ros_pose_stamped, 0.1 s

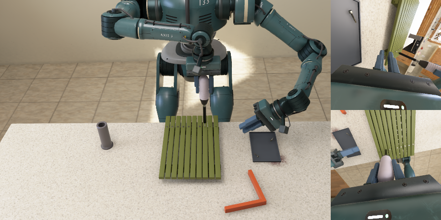R 419 65 222, 0 0 -100, 3 -100 0, 34. L 454 206 73, 3 -81 -58, -2 -59 81, 12. Base. Camera 1444 103 988, -76 -13 -64, -10 99 -9
right_pose: {position: {x: 0.4192, y: 0.0646, z: 0.2215}, orientation: {x: -1.000, y: -0.015, z: 0.000, w: 0.001}}
right_gripper: {position: 0.0337}
left_pose: {position: {x: 0.4540, y: 0.2059, z: 0.0731}, orientation: {x: 0.890, y: -0.004, z: 0.018, w: 0.455}}
left_gripper: {position: 0.0120}
base: {forward: 0.0000, left: 0.0000, turn_left: 0.000}

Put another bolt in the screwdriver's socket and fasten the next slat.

right_pose: {position: {x: 0.4190, y: 0.0648, z: 0.2226}, orientation: {x: -1.000, y: -0.015, z: 0.000, w: 0.001}}
right_gripper: {position: 0.0004}
left_pose: {position: {x: 0.4597, y: 0.2090, z: 0.0738}, orientation: {x: 0.900, y: -0.132, z: 0.074, w: 0.409}}
